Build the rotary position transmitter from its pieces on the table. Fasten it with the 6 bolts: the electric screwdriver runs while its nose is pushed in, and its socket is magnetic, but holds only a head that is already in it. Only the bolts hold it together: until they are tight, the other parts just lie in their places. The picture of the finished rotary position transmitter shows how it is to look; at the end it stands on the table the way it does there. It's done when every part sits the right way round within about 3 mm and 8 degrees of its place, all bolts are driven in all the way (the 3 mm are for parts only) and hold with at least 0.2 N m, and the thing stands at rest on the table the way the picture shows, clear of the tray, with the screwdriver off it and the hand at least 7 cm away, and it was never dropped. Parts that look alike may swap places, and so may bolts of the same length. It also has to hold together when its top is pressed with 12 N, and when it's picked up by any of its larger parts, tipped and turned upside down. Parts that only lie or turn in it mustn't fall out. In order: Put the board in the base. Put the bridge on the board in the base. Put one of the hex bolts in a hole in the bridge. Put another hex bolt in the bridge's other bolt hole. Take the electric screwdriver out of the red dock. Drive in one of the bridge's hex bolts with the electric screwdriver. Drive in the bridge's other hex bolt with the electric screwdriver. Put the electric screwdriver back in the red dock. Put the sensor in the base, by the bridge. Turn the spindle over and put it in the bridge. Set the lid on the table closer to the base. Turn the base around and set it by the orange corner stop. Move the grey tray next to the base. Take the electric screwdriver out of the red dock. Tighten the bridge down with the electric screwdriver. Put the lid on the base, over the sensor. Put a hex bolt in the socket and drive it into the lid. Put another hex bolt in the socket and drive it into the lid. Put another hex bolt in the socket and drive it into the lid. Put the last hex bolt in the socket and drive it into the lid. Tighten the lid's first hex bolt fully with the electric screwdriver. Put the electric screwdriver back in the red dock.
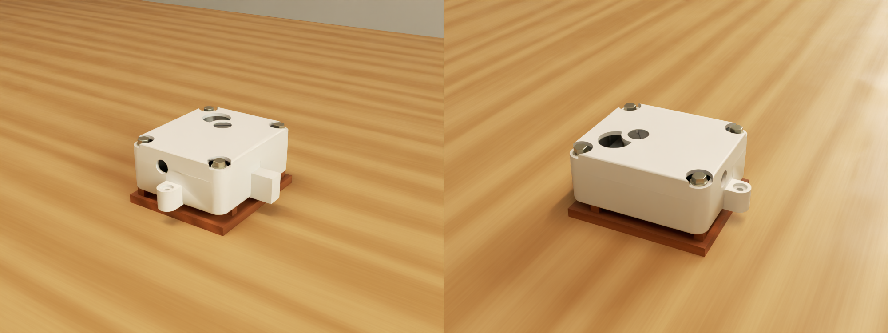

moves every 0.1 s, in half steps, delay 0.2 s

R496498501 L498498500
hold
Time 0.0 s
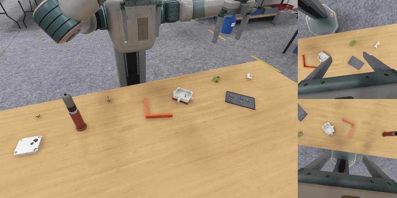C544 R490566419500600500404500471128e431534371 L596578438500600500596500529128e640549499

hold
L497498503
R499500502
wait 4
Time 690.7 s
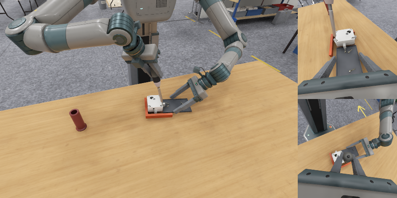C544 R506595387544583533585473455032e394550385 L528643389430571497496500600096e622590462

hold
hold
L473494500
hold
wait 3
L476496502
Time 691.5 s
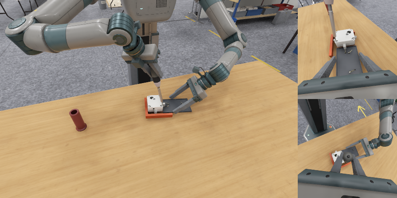C544 R506595387544583533585473455032e394550385 L528643389430571497496500600095e622590462

hold
hold
hold
L474496502
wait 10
R496498501
R494502501
R494504499
R492504500501500498500
R492504500
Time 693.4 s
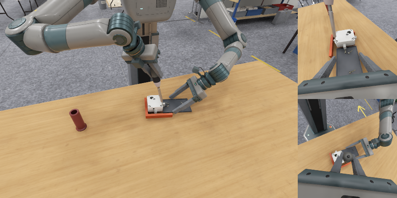C544 R506595387544583533585473455032e394550385 L527643389430571497496500600096e622590462

R492504500
R494504499
R496504499
R496504501
R496502501
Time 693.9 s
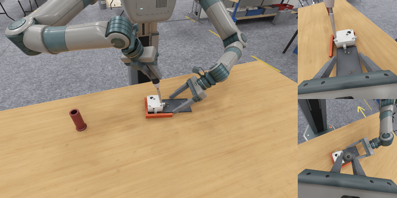C544 R505597386545583534585472455032e393551386 L527643389430571497496500600096e622590462

R494502501
R494502501
R493502504
R493502504
R493502504
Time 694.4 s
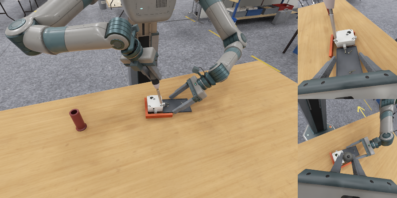C544 R505597386545583534585472455032e392551386 L527643389430571497495500600096e622590462

R493498504
R496496501501500504500
R503494497504500509500
R513492493508500515500
R520492489510500518500 L478496501
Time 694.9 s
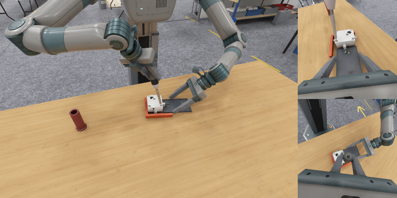C544 R504598387545583533585472455032e392551386 L527643389429571497496500600096e622590462

R524494488511500520500
R526494488511500520500
R526496488509502521500
R524498488508500519500
R520498489508500517500
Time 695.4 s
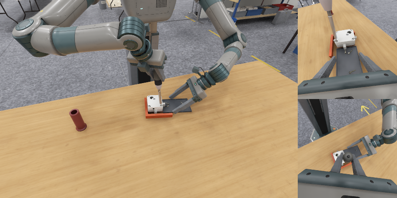C544 R509597384534585539588486454032e404549380 L527643389429571497496500600096e622590462

R517498492507500513500
R511498495504500509500
R505498497
R501498498
hold
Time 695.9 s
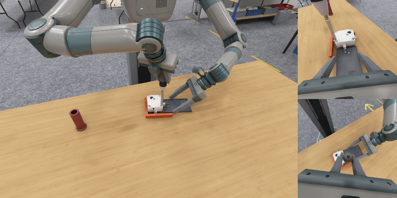C544 R513597382525586544588498453032e415548375 L527643389429571497496500600096e622590462

hold
hold
hold
hold
hold
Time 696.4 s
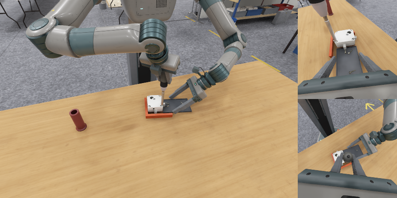C544 R514597382523587544588500453032e417548375 L527643389429571497496500600096e622590462

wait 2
R494500501501500498500
R494502501
R494506499
R494506499
R494506499
R496506501
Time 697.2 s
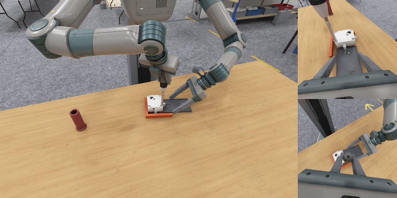C544 R514598381524586545588500453032e416548375 L527643389429571497496500600096e622590462

R496504501
R496504501
R496508501
R497510503
R497512503
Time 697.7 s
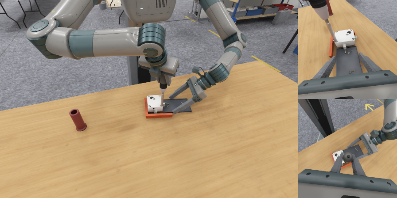C544 R514599381524586545588500453032e416549375 L527643389429571497496500600096e622590462

hold
R496510501
hold
hold
hold
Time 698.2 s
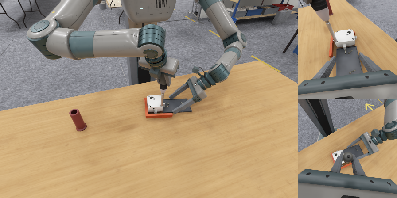C544 R514600381524586545588500453032e416549375 L527643389429571497496500600096e622590462

hold
hold
hold
hold
hold
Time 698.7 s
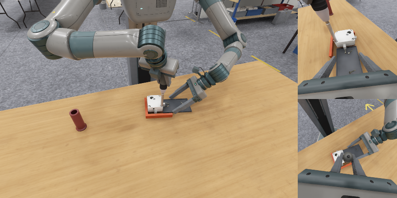C544 R514600381524586545588500453032e416549375 L527643389429571497496500600096e622590462

hold
hold
hold
hold
hold
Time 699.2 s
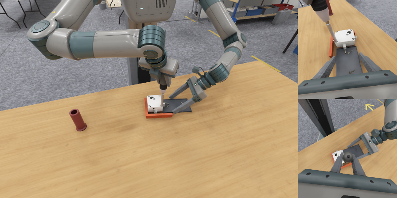C544 R514600381524586545588500453032e416550375 L527643389429571497496500600096e622590462

hold
hold
hold
hold
hold
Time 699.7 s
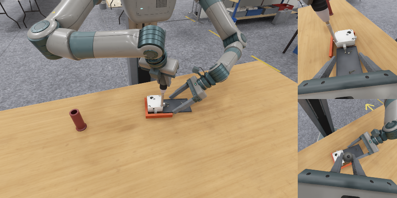C544 R514601381524586545588500453032e416550375 L527643389429571497496500600096e622590462

hold
hold
hold
hold
hold
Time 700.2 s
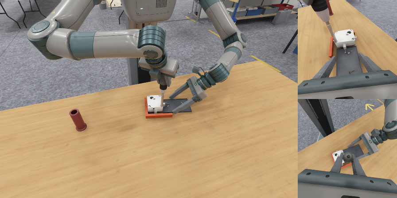C544 R514601381524586545588500453032e416550375 L527643389429571497496500600096e622590462

hold
hold
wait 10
R497500503
R496492501
R496484501
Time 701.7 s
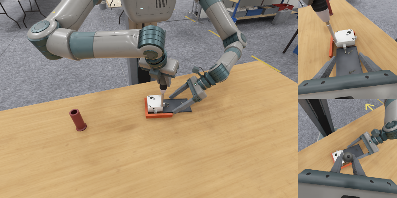C544 R514601381524586545588500453032e416550375 L527643389429571497496500600096e622590462

R496482499
R496478499
R496480501
R496484501
hold
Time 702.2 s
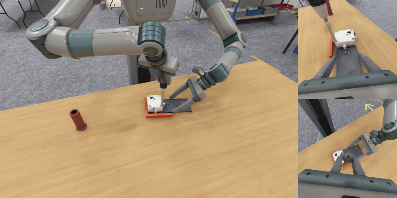C544 R514598381524586545588500453032e416548375 L527643389429571497496500600096e622590462

hold
hold
hold
hold
hold
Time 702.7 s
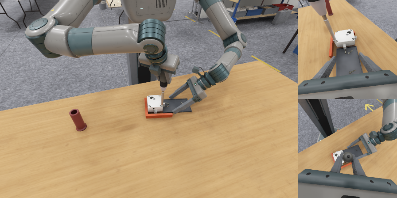C544 R514597381524586545588500453032e416548375 L527643389429571497496500600096e622590462

hold
hold
hold
hold
hold
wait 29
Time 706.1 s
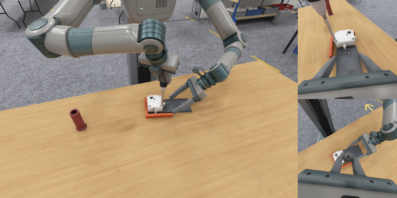C544 R514597381524586545588500453032e416548375 L527643389429571497496500600096e622590462

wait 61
R496492501 L480496501499500504514
R496478501 L484496502499500504508
R495464497 L492498502
R492458485
R494462473 L505492503500500502506
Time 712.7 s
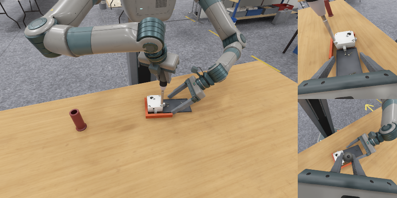C544 R513595381524586545588499453032e416547375 L525642389429570497496500600104e621591462

R490480459 L503472503
R490502455 L501456504494506499500
R491520463 L504450501478522495500
R494526475 L505462505462538488500
R495518489498500500500 L508474508451552485500
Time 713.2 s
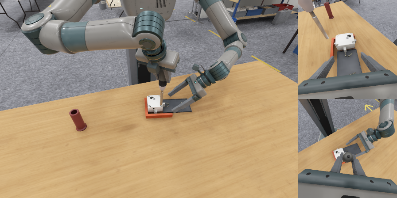C544 R512591375524586545588500453032e416544374 L526639389428569497496501600110e622590462

L508484508449558483460
L508490508449562483460
L508494506451564485460
L508494506451564485500
L508496506453566484460
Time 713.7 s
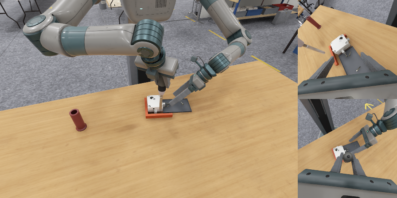C544 R511594371524586545588499453032e417545374 L528634390435576498536533587110e625585458

L508494506453566484463
L508496506455566484500
L510494506455568484500
L510496508457568483500e503470470
L510496506459570483500
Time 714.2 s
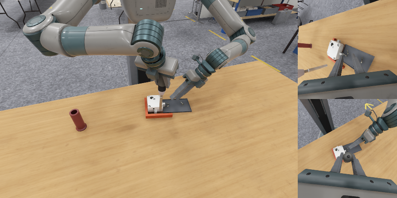C544 R511594371524586545588499453032e417545374 L529633391443582500571550550034e625581454

L510498506461570482500
L510498506463572484500
L510498506463572484500
L508498508465574483500
R500498502 L510496506465574483500
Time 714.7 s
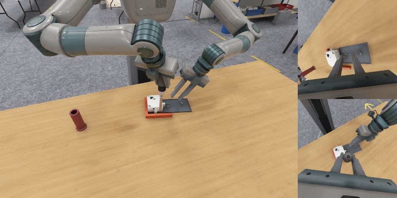C544 R511594371524586545588499453032e417545374 L531633392454589501588545486034e626575448

L510498506470574484500
L510498506470574484500
L510500506472576484500
L508498506474576484500
L508498506476576485500e491466469
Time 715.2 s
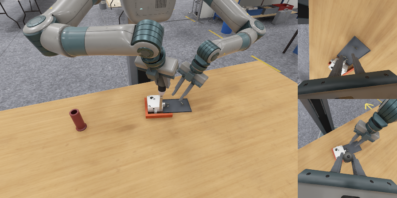C544 R511595371524586545588499453032e417545374 L533633393464593501573528438034e625569443

L507498504476578485500
L510500506478578485500
L508500506480578484500
L510500506482578484500
L507500504484580485500
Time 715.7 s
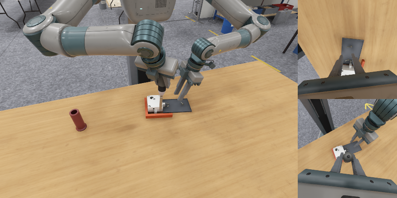C544 R511595371524586545588499453032e417545374 L535633394476597500523505403034e624563438

L509500504484580485500
L508500506486580485500
L510500506488580484500
L508500508491580486500
L510502506492580485500
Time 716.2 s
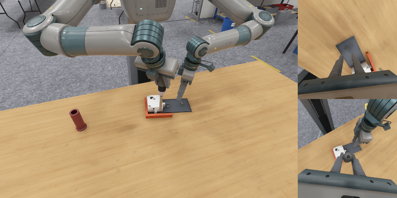C544 R511595371524586545588499453032e417545374 L537634394486599499471495404034e622557432

L510504506492580485500
L510506506494580485500e481468474
L508510508497576486500
L508518506498562490500
L505524505500542492500
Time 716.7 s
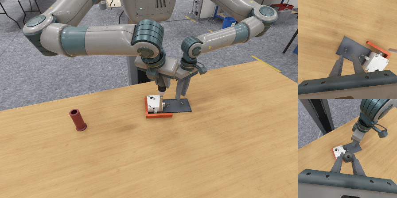C544 R511595371524586545588499453032e417545374 L539635395497600498418497442034e619551427

L503518503499522496500
hold
L500500502500502500500
hold
hold
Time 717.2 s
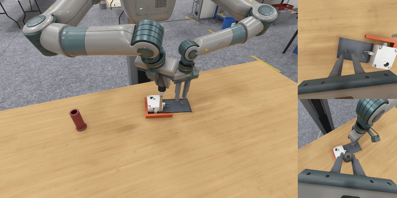C544 R511595371524586545588499453032e417545374 L539638396501600498407500464034e616550425

hold
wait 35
L500498502500500500480
L502500501
L504504499
L504506499
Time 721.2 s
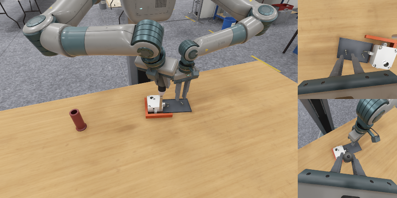C544 R511595371524586545588499453032e417545374 L539638396501600498407500464016e616549425

L504508499500498502500
L504508499502498501500
L506510499
L504510499502498501500
L502510500
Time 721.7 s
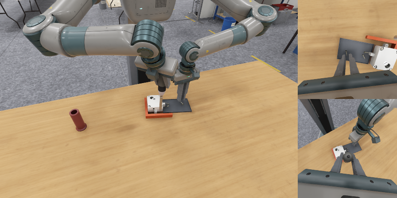C544 R511595371524586545588499453032e417545374 L540640395501600499407500464014e616550425

L502510501
L502512501
L502510501
L500508502
L500504502
